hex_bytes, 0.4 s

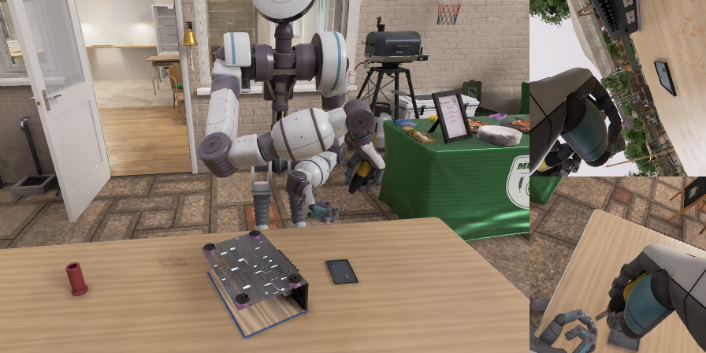R 301 507 1046, -35 92 16, 93 36 -1, 24, tips 20 34 152, 34 77 154, 8 80 154. L 260 653 1068, 87 16 -47, 44 16 88, 0, tips 25 -50 133, 28 -65 134, 9 -54 84. Base. Camera 782, 0 42 91, 100 1 0

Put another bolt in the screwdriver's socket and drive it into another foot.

7F783D8658177FE804EC1800800800800800800800800800800800800800800800FFE800800800800800800800800800800800800
